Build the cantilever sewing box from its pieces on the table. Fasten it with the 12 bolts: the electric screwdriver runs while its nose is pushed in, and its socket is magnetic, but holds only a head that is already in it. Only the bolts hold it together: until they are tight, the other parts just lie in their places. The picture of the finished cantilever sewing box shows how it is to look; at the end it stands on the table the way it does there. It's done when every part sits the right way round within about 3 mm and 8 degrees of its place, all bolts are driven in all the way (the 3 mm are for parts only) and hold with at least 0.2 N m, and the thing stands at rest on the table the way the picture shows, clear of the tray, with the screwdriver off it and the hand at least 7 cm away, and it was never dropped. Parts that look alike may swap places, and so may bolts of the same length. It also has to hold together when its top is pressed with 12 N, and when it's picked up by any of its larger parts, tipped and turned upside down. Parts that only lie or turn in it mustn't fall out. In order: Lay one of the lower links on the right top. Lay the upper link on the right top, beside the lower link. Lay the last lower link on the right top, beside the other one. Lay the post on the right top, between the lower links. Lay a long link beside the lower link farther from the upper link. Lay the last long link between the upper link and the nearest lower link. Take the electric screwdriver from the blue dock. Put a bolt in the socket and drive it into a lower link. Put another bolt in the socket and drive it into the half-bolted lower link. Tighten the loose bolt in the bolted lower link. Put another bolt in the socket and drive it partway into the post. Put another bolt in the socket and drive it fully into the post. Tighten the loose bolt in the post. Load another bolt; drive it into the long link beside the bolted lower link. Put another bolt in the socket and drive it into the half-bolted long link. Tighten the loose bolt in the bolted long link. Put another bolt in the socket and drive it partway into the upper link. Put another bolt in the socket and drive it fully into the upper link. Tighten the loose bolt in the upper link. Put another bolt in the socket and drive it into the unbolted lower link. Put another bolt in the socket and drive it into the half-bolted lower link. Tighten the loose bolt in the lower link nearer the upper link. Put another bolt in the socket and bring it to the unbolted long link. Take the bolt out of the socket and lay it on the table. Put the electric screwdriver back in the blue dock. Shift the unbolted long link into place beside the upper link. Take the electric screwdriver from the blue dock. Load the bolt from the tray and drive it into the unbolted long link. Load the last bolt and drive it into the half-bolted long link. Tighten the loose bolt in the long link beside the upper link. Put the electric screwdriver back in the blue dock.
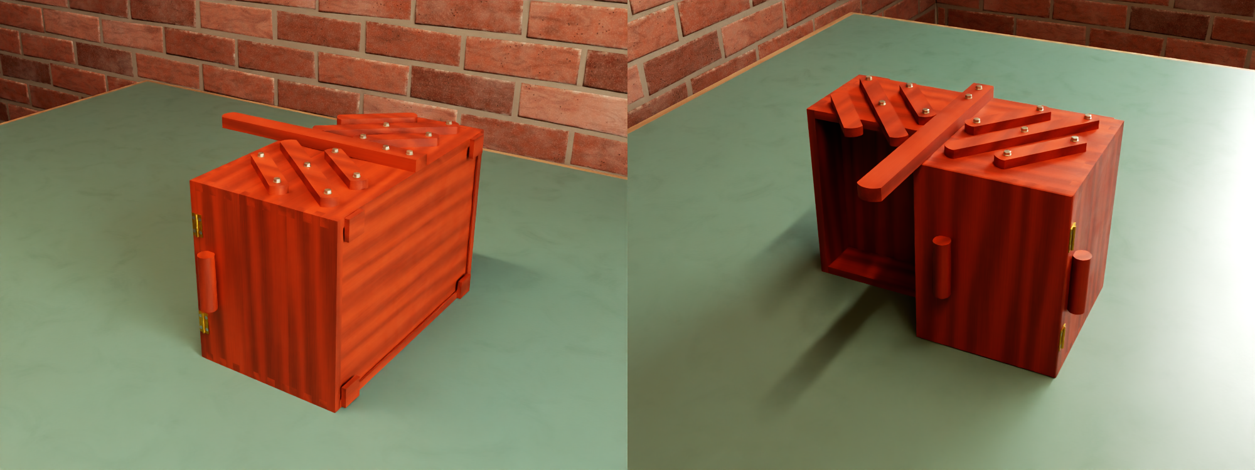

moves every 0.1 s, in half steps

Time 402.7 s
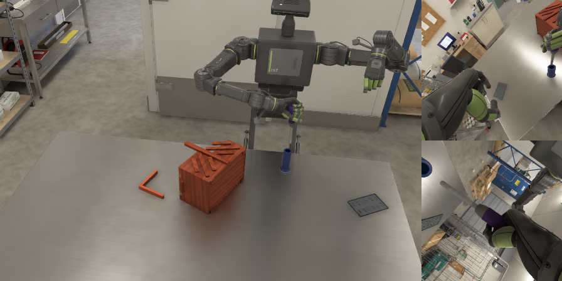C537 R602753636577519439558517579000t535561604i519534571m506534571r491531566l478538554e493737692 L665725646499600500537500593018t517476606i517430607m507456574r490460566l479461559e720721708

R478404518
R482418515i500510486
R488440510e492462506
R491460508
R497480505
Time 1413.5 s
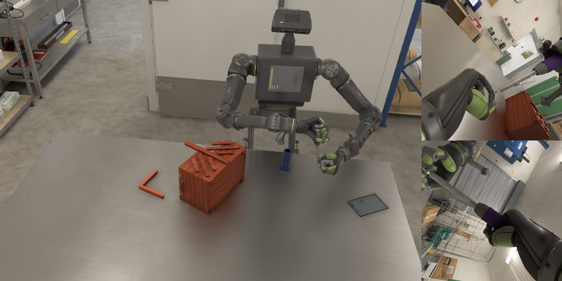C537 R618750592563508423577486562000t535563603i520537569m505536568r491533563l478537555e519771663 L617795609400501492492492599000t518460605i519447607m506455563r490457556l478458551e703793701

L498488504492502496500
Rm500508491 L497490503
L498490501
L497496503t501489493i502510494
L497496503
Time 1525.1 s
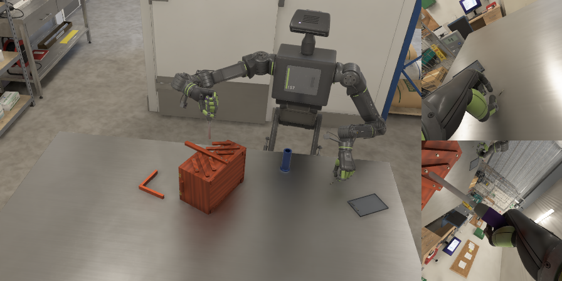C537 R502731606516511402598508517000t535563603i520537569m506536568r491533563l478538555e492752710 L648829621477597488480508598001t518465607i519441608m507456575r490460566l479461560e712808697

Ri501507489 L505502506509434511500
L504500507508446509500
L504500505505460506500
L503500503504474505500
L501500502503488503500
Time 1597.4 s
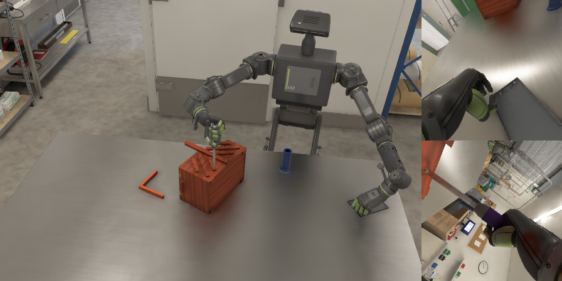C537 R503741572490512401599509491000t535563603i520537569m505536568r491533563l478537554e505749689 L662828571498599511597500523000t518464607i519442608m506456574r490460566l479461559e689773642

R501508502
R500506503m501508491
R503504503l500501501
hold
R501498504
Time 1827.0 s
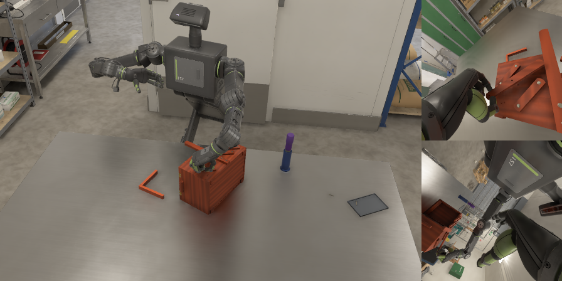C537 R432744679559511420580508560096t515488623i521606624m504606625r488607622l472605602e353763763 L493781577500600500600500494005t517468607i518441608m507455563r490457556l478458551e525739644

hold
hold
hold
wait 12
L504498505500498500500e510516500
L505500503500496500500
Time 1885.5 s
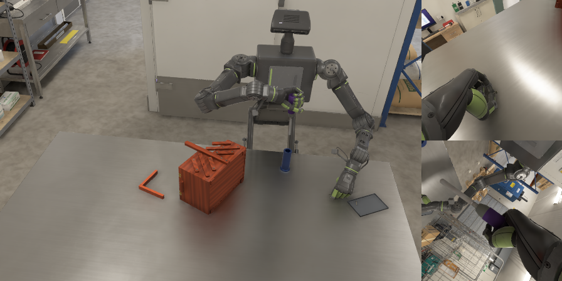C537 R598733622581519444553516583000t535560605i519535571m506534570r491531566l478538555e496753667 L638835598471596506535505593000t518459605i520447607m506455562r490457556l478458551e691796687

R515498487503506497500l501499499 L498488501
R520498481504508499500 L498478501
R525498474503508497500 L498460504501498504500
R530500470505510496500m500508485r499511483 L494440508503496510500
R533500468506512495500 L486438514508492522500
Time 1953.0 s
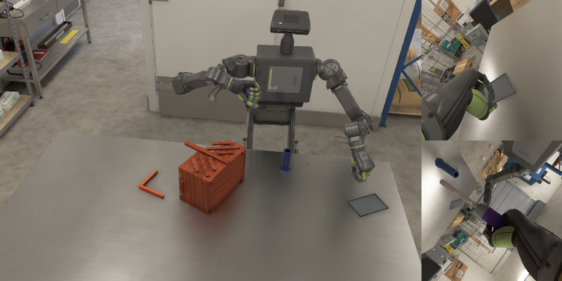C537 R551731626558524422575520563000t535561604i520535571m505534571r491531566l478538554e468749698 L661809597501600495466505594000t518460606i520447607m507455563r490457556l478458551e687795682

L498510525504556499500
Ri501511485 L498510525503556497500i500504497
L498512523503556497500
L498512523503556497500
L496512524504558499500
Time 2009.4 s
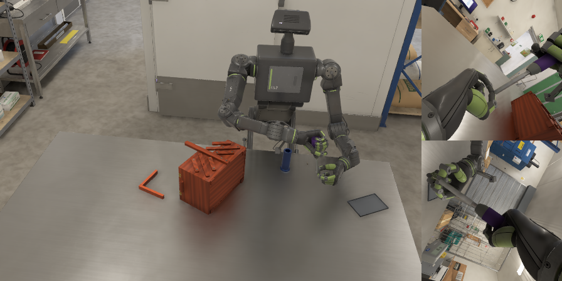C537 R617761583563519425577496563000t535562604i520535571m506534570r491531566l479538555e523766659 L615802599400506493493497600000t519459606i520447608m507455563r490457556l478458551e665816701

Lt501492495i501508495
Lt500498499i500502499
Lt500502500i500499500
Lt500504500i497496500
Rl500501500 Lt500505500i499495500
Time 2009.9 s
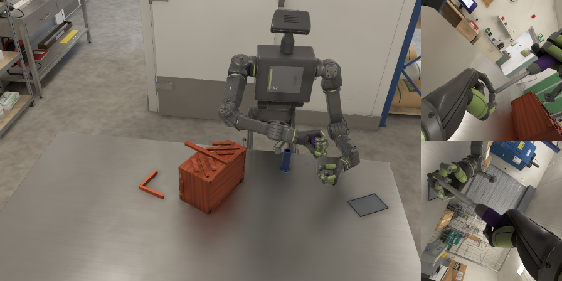C537 R617761583563519425577496563000t535562604i520535571m506534570r491531565l479537555e523766659 L615802599400506493493497600000t518461606i520445608m507455563r490457556l478458551e665816701

Rm499509487 Lm500500501r500500501l500500501
Li499497500m500501505r500502504l501502504
Lm500501506r500501503l501501503
Li499500500m500500506r500502506l501501504
Li499500500m500500506r500501505
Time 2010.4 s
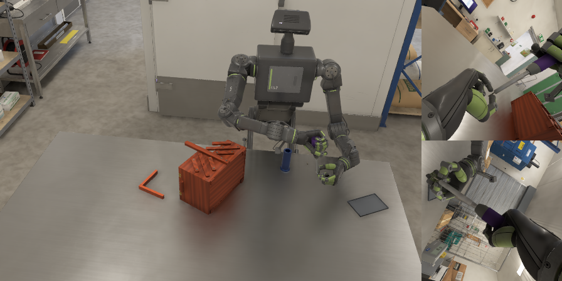C537 R617761583563519425577496564000t535562604i520535571m505534570r491531565l478538555e523766659 L615802599400506493493497600001t518464606i519441608m507456569r490459561l478460555e665816701

Lt499501501m500500505r500500504
Lr500500502l500500502
Lm500500502r500500502
L501498502l500500502
Rm500509487 L507496502r500500502
Rl501500499 L513496503l500500501
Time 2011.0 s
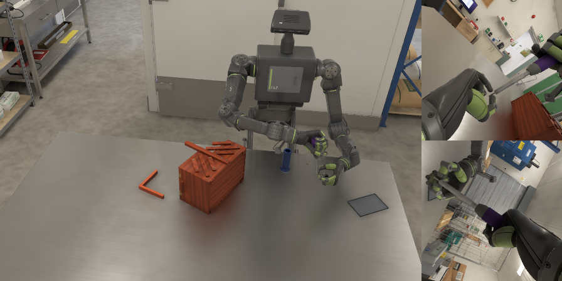C537 R617761583563519425577496564000t535562604i520535571m505534570r491531565l478538555e523766659 L616802599400506493493497600001t517465607i519441608m507456574r490460565l478460558e666815701

R500492503 L517498504
R499478506499502506500 L525504508500502500500
R501458507498504510500 L529510513499506496500l501501501
R499436508496506514500l501500500 L523510522494514487500
R500420510494506518500 L513508531492524478500
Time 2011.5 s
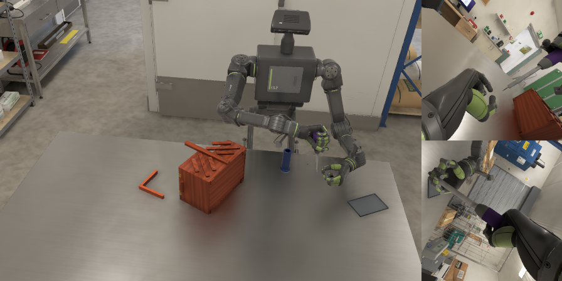C537 R618755583561521423578501562000t535562604i520535571m505534570r491531565l478538554e521758658 L622804601400508496496498600001t517465607i519441608m507456574r490459566l478460559e670814702

R496402511492508522500 L505508537490530469500
R485402513492510522500 L500508541490534466500
R450428508496510517500m500509487 L497506544490534466500
R414458503499508511500 L496506545489536465500
R393482500501506504500 L494506544488536466500
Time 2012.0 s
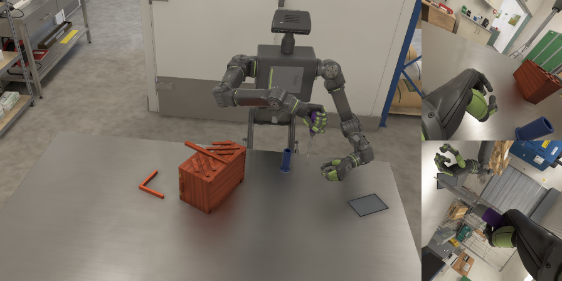C537 R608734585549526417582519554000t535562604i520535571m505534570r491531565l479538554e513739658 L623808613411539525529504596001t517465607i519441608m507456574r490459566l479461559e681809698

R392492498500504500500l501500501 L493506542485536469500
R394498497500504500500 L493508542484538472500
R395498499501506502500 L493508539481538474500
R395498499501506502500 L492506538478538477500
R398498499500504500500 L492506538478538479500
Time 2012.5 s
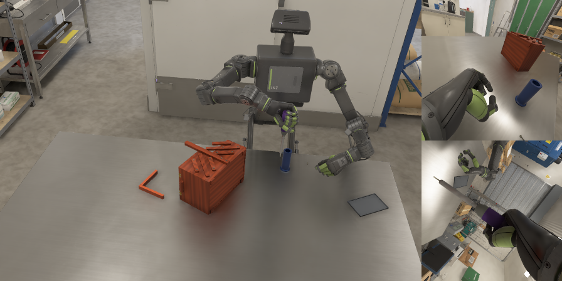C537 R579734584545526414584519550000t535562604i520535571m505534570r491531565l479538555e496742667 L623812625437566542561508579001t517465607i519441608m507456574r490459566l479461559e686803693

R397500497500504500500 L491506536476538481500
R395500496501506502500 L491508536476540484500
R397498497501506502500l501500500 L492508535474540485500
R398498499502506499500 L491508533474540488500
R395498499500506500500 L491508533474540488500
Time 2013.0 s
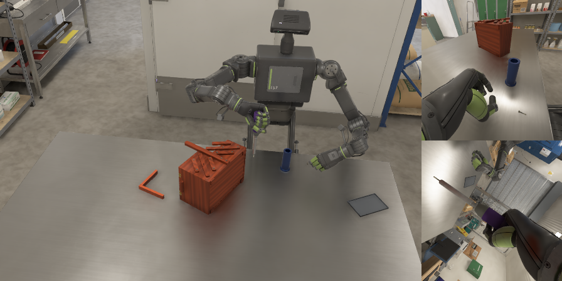C537 R550734583541525412587519546000t535562604i520535571m505534570r491531565l479538555e485745675 L622815634465583543587511549001t517465607i519441608m507456574r490459566l479461559e687801690

R395498499501506502500 L491506533473540489500
R395498499501506502500 L492508535474540490500
R398498499 L492508535475540489500
R399496498501504502500 L492508535475540489500
R397496497501506502500l501501500 L492508535474540490500
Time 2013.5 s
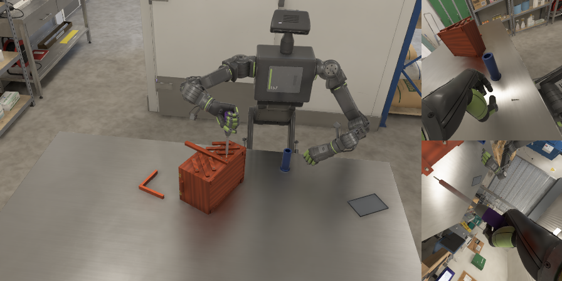C537 R524734582538525411588519543000t535562604i520535571m505534570r491531565l479538555e479745681 L620818642486594531599510514001t517465607i519441608m507456574r490459566l479461559e687800688

R397498497500506500500r498511485 L492512535473540489500
R405500498500506500500 L494518534474538490500
R432506499501506502500 L496530527481528492500
R459512500 L500536518488520495500
R484512500 L502532509
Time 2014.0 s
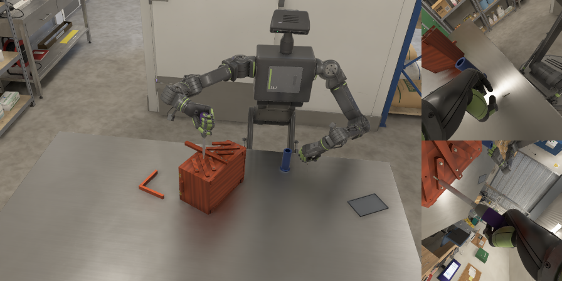C537 R499737582533525409590519538000t535562604i520535571m505535570r491531565l479538554e479742681 L619825649502599511598500479001t517465607i519441608m507456574r490459566l479461559e687800689

R498510501r499511486 L503524503
Rm501509487
Ri501511485
L501498502
hold
hold
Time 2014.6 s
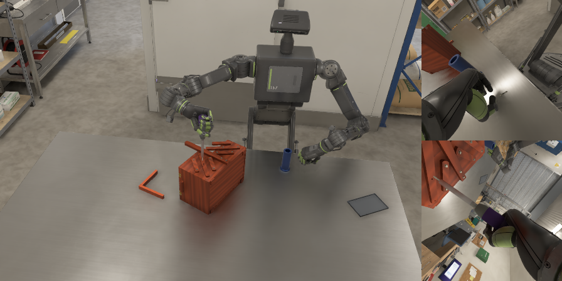C537 R498738581533525409590519538000t535562603i519535571m506535570r491531565l479538554e478743682 L619829649503599511598500478001t517465607i519441608m507456574r490459566l479461559e687801690

Rm500508487
hold
hold
Rl500499500
hold
Rm499509488
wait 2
Ri502511484
hold
Rm500508487
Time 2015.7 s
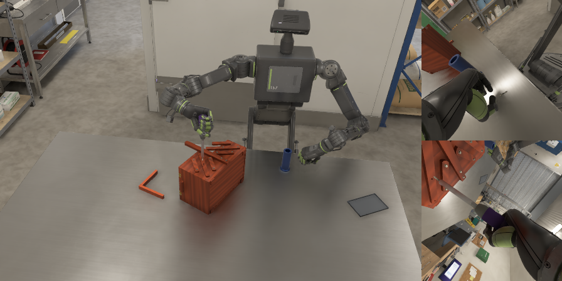C537 R499738581533525409590519538000t535562603i520535571m505535570r491531565l478537554e478743682 L619829649503599511598500478001t517465607i519441608m507456574r490459566l479461559e687801690

hold
Rl501501500
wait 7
Rl501500500
hold
hold
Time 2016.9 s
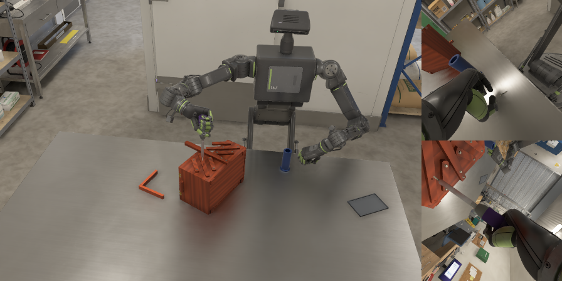C537 R498738581533525409590519538000t535562603i520535571m505535570r491531565l479538554e478743682 L619829649503599511598500478001t517465607i519441608m507456574r490459566l479461559e687801690

hold
hold
R504498499m501508487
R505500496
R505502493
R508502494
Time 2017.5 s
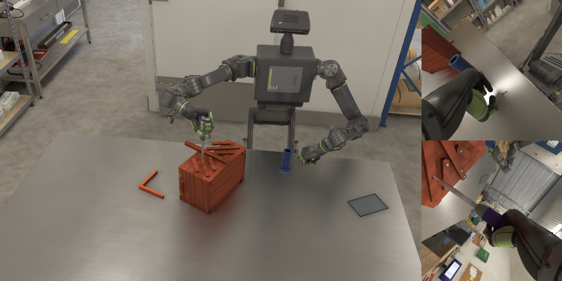C537 R499739580533525409590519538000t535562603i520535571m506535570r491531565l479538554e479743680 L619829649503599511598500478001t517465607i519441608m507456574r490459566l479461559e687801690

R508502494
R505500496m500508487
R504498499r499511486
R504498502
R503500503
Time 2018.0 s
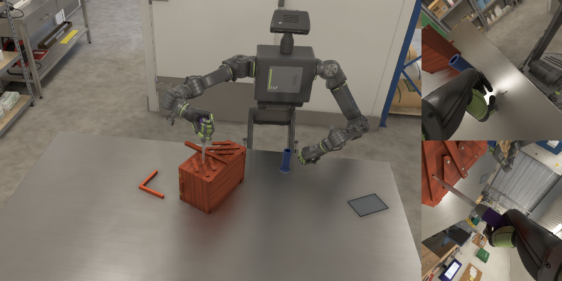C537 R500740578533525409590519538000t535562603i520535571m506535570r491531565l479538554e481743679 L619829649503599511598500478001t517465607i519441608m507456574r490459566l479461559e687801690

hold
R503498503m499508487
R503498503
R503500503
hold
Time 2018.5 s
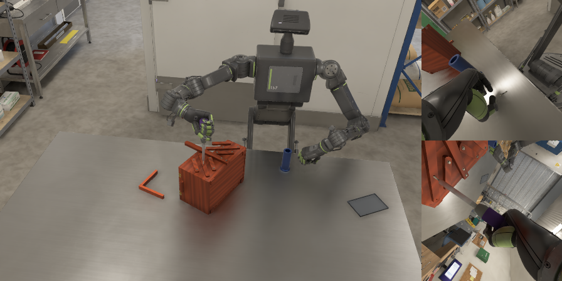C537 R499741578533525409590519538000t535562603i520535571m505535570r491531565l479538554e481743679 L619829649503599511598500478001t517465607i519441608m507456574r490459566l479461559e687801690

R503498503
R503498503
hold
R503498503
R503500503
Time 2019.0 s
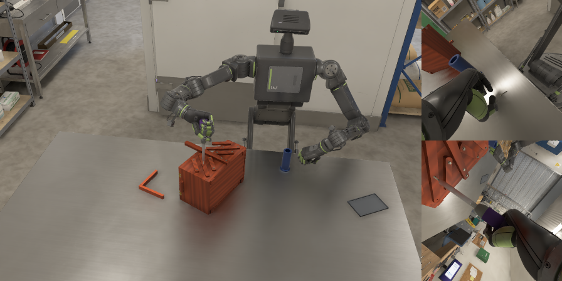C537 R499741578533525409590519538000t535562603i520535571m505535570r491531565l479538554e481743679 L619829649503599511598500478001t517465607i519441608m507456574r490459566l479461559e687801690

R503496503m500508487
hold
hold
hold
hold
hold
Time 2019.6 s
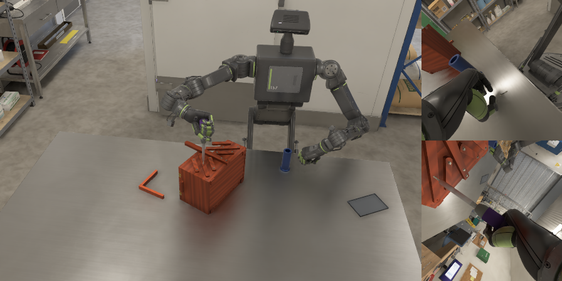C537 R499741578533526409590519538000t535562603i520535571m505534570r491531565l479537554e481743679 L619829649503599511598500478001t517465607i519441608m507456574r490459566l479461559e687801690

Rl501499500
hold
hold
hold
hold
Rl501501500
hold
hold
Rl500500501
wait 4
Rm501508487l501501500
hold
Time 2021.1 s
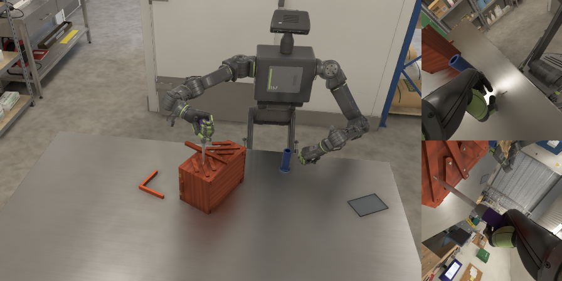C537 R499741578533526409590519538000t535562603i520535571m506535570r491531565l479538555e481743679 L619829649503599511598500478001t517465607i519441608m507456574r490459566l479461559e687801690

hold
Rl501500499
hold
Rm500508487
hold
R503494503
R503492503l501500500
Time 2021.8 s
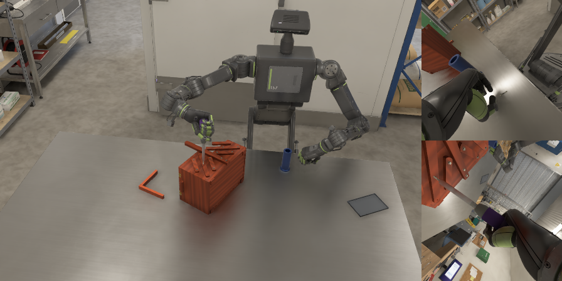C537 R499741578533526409590519538000t535562603i520535571m506534570r491531565l479538554e481743679 L619829649503599511598500478001t517465607i519441608m507456574r490459566l479461559e687801690

Rm499508487
hold
hold
R505498503
hold
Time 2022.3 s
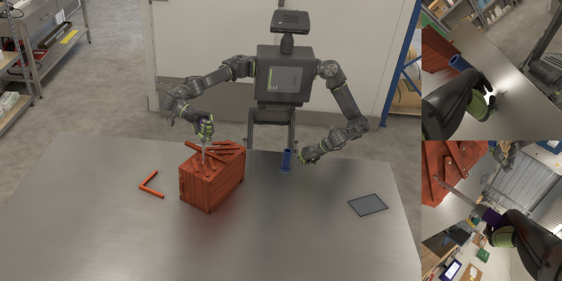C537 R499741578533525409590519538000t535562603i520535571m505534570r491531565l479538554e481743679 L619829649503599511598500478001t517465607i519441608m507456574r490459566l479461559e687801690

R503500503
hold
R503498503
R503496503
Rl501500501
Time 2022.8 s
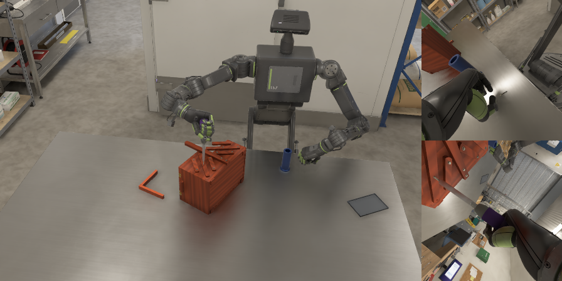C537 R500741578533526409590519538000t535562603i520535571m505534570r491531565l479538554e480743679 L619829649503599511598500478001t517465607i519441608m507456574r490459566l479461559e687801690

hold
Rr498512487
Rm500508487
hold
hold
hold
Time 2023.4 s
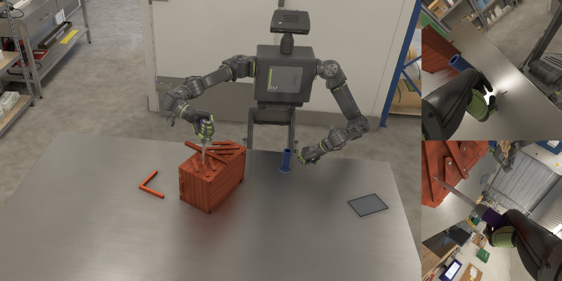C537 R500741578533526409590519538000t535562603i519535571m505535570r491531565l479538555e480743679 L619829649503599511598500478001t517465607i519441608m507456574r490459566l479461559e687801690

Rr499511486l501500500
Ri501510484
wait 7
Ri502510484m501509488
Rl501501499
hold
hold
Rm500508487
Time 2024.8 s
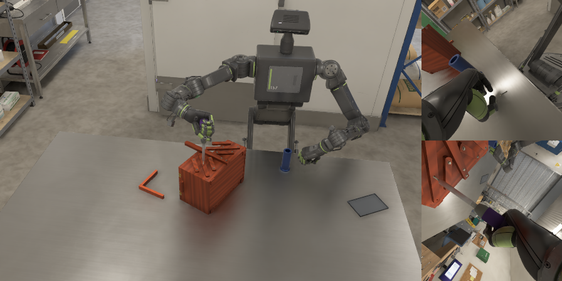C537 R500741578533525409590519538000t535562603i520535571m506535570r491531565l479539554e480743679 L619829649503599511598500478001t517465607i519441608m507456574r490459566l479461559e687801690

hold
Rr499511485l501500500
hold
hold
R503494503
R503492503
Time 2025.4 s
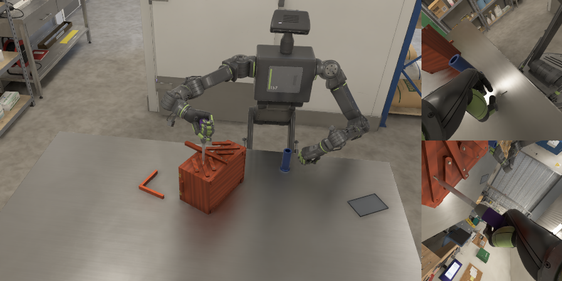C537 R500741578533525409590519538000t535562603i520535571m506535570r491531565l479538554e481743679 L619829649503599511598500478001t517465607i519441608m507456574r490459566l479461559e687801690

Rm499508487l501499500
hold
hold
R505498503
hold
R503500503
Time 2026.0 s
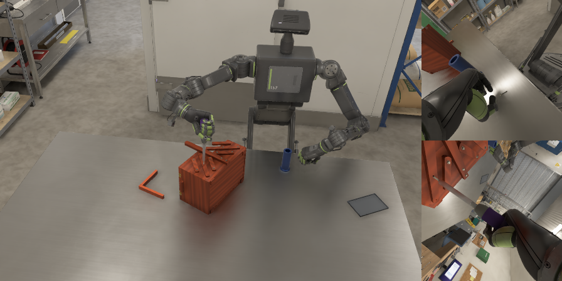C537 R500741578533525409590519538000t535562603i520535571m505535570r491531565l479537554e480743679 L619829649503599511598500478001t517465607i519441608m507456574r490459566l479461559e687801690

Rl501501500
R501500504
R503502503
R503496503r499511486l501500501
Rm500508487
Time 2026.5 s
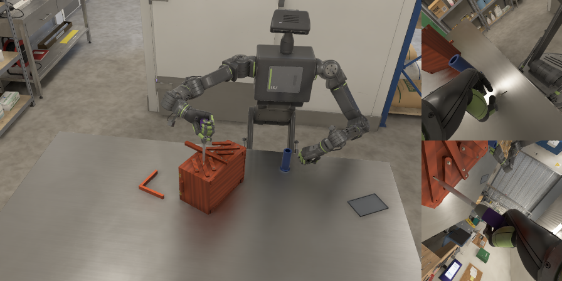C537 R500741579533526409590519538000t535562603i520535571m505535570r491531565l479538554e480744679 L619829649503599511598500478001t517465607i519441608m507456574r490459566l479461559e687801690

hold
hold
hold
hold
hold
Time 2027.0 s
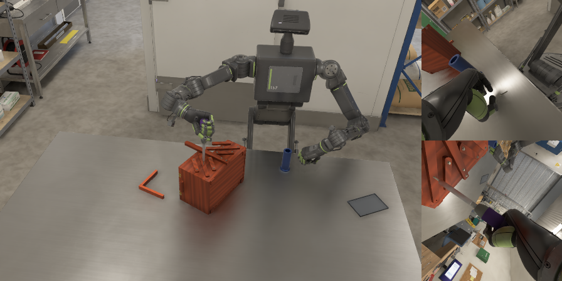C537 R500741579533526409590519538000t535562603i520535571m505535570r491531565l479538555e480744679 L619829649503599511598500478001t517465607i519441608m507456574r490459566l479461559e687801690

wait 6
Rl501500500
hold
hold
hold
Rm501508488
hold
hold
hold
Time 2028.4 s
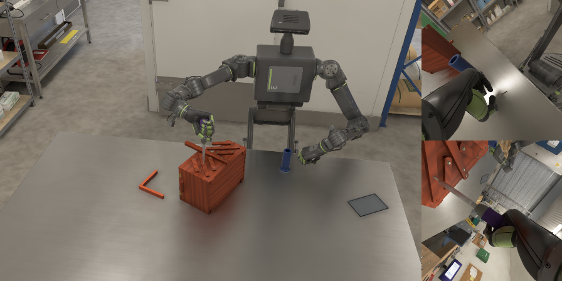C537 R500741578533525409590519538000t535562603i520535571m506535570r491531565l479538555e480744679 L619829649503599511598500478001t517465607i519441608m507456574r490459566l479461559e687801690

hold
Ri501510483m500508488
hold
Rl501501500
Rm499508488
R503494503
R503492503
hold
Ri501511484r498511486
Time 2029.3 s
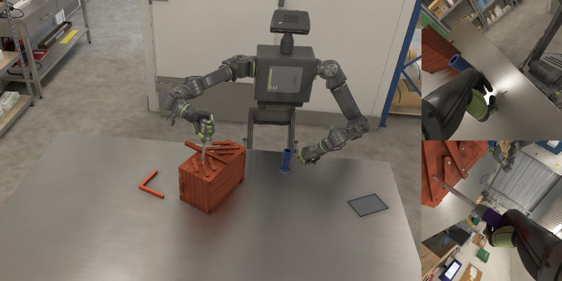C537 R500741579533525409590519538000t535562603i519535571m505535570r491531565l479538554e480743679 L619829649503599511598500478001t517465607i519441608m507456574r490459566l479461559e687801690

hold
R503498503
Rl501500500
R503498503r499511486
R503498503i502511484
R504500505
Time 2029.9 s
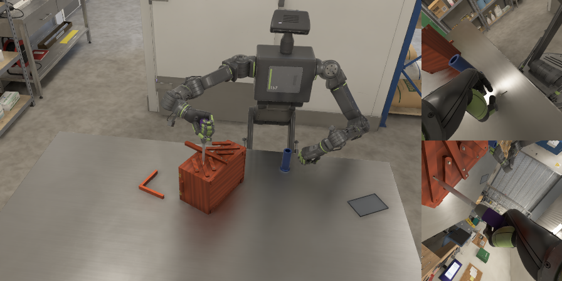C537 R500741578533525409590519538000t535562603i519535571m505535570r491531565l479538554e480744679 L619829649503599511598500478001t517465607i519441608m507456574r490459566l479461559e687801690

R504500505m500508488
R503496503
hold
hold
Rm501508488l501499500
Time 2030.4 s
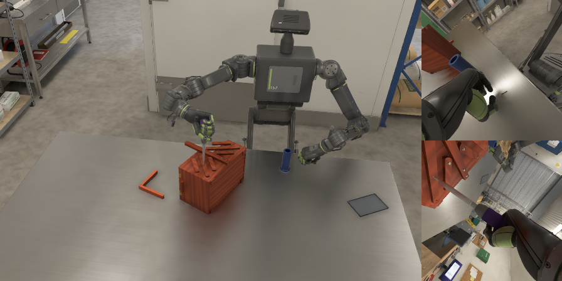C537 R500741579533526409590519538000t535562603i519535571m505535570r491531565l479538554e480744679 L619829649503599511598500478001t517465607i519441608m507456574r490459566l479461559e687801690

hold
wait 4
Rm500508488l501501500
hold
hold
hold
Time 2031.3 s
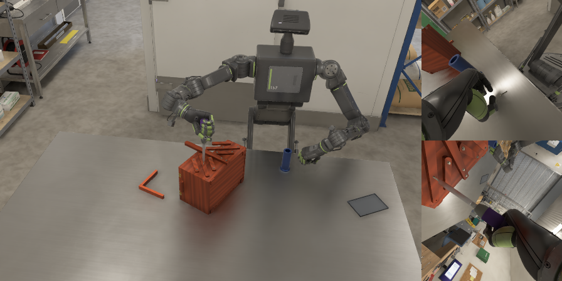C537 R500741579533525409590519538000t535562603i520535571m506535570r491531565l479538554e480744680 L619829649503599511598500478001t517465607i519441608m507456574r490459566l479461559e687801690

Rm499508488r499511486
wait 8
Rm500508488l501500501
hold
Ri502511485
hold
hold
R503494503
R503492503r499511487l501500500
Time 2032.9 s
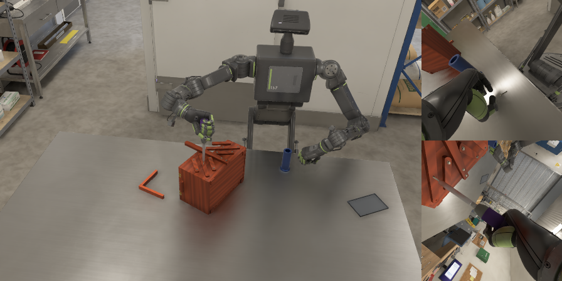C537 R500741579533525409590519538000t535562603i520535571m505535570r491531565l479538555e480744679 L619829649503599511598500478001t517465607i519441608m507456574r490459566l479461559e687801690

hold
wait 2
R503498503
Rm501508488
R503498503
R501498504
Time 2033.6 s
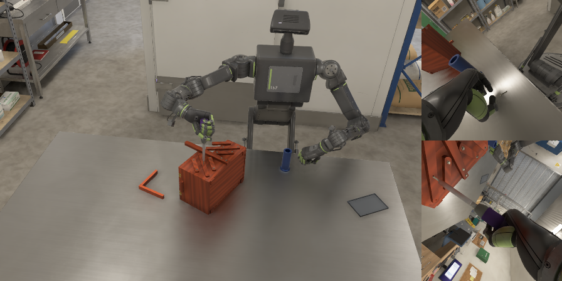C537 R500741578533525409590519538000t535562603i520535571m506535570r491531565l479538555e480744679 L619829649503599511598500478001t517465607i519441608m507456574r490459566l479461559e687801690

R501500504r499511486
R504500505
R503500503m500508488
R503500503
R504502502
